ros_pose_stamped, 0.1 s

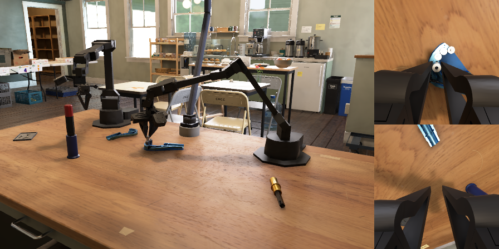R 366 -308 167, 1 0 -100, 53 85 0, 19. L 274 -36 58, -11 -22 -97, -89 46 0, 13. Camera 1244 776 450, -81 -52 -26, -54 84 0
right_pose: {position: {x: 0.3658, y: -0.3080, z: 0.1674}, orientation: {x: 0.274, y: 0.962, z: 0.001, w: 0.003}}
right_gripper: {position: 0.0187}
left_pose: {position: {x: 0.2736, y: -0.0362, z: 0.0584}, orientation: {x: 0.518, y: -0.846, z: 0.067, w: 0.107}}
left_gripper: {position: 0.0131}

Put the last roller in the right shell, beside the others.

right_pose: {position: {x: 0.3658, y: -0.3079, z: 0.1673}, orientation: {x: 0.274, y: 0.962, z: 0.001, w: 0.003}}
right_gripper: {position: 0.0184}
left_pose: {position: {x: 0.2734, y: -0.0364, z: 0.0548}, orientation: {x: 0.518, y: -0.846, z: 0.066, w: 0.107}}
left_gripper: {position: 0.0031}
